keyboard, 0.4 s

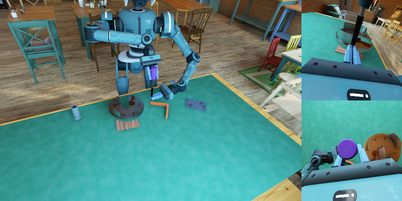R 48 573 856, 23 82 -53, -92 0 -39, 35. L 56 733 863, -89 17 -41, -42 0 91, 3. Base. Camera 876, 4 66 75, 100 -6 0

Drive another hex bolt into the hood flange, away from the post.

R> a1 w1 e15 x34 L> x2
